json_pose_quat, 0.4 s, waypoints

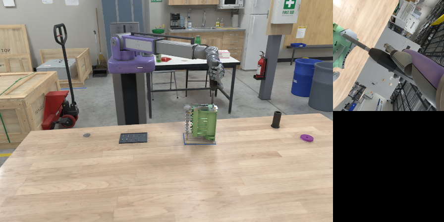R 783 454 329, 64 -71 -29, 73 68 -7, 0, tips 66 96 79, 21 46 90, 5 37 84, -11 33 79, -28 41 75. Base. Camera 1829 171 659, -91 7 -42, 8 100 -1
{"arm": {"position": [0.783, 0.454, 0.329], "rotation": [0.534, 0.300, 0.746, -0.263], "gripper": 0.000, "thumb": [0.066, 0.096, 0.079], "index": [0.021, 0.046, 0.090], "middle": [0.005, 0.037, 0.084], "ring": [-0.011, 0.033, 0.079], "little": [-0.028, 0.041, 0.075]}, "base": [0.000, 0.000, 0.000]}

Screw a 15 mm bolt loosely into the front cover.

{"arm": {"position": [0.782, 0.455, 0.327], "rotation": [0.534, 0.301, 0.746, -0.263], "thumb": [0.064, 0.095, 0.080], "index": [0.021, 0.044, 0.086], "middle": [0.005, 0.036, 0.079], "ring": [-0.011, 0.032, 0.074], "little": [-0.028, 0.040, 0.073]}}
